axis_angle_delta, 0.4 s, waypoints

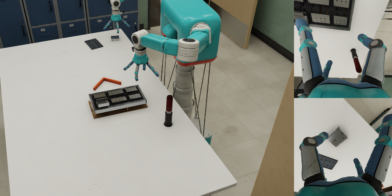R 336 -602 98, 0 0 -100, 5 100 0, 93, tips 0 -53 123, 96 0 108, 0 53 123, -97 0 108. L 381 282 255, 0 1 -100, -59 -81 -1, 94, tips 0 53 123, 92 0 112, 0 -54 123, -96 0 109. Base. Camera 759 1718 1233, -22 -76 -61, -96 27 1

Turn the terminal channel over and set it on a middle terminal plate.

right position: -0.1 -1.1 -0.6; rotation: -0.12 -0.04 -0.99 4.0; gripper: 9.2; thumb: 0.0 0.0 0.0; index: 0.0 0.0 0.0; middle: 0.0 0.0 0.0; ring: 0.0 0.0 0.0
left position: 0.0 0.0 0.0; rotation: -0.42 -0.51 0.75 0.1; gripper: 9.4; thumb: 0.0 0.0 0.0; index: 0.3 0.0 -0.3; middle: 0.0 0.0 0.0; ring: 0.0 0.0 0.0
base: 0.0 0.0 0.0
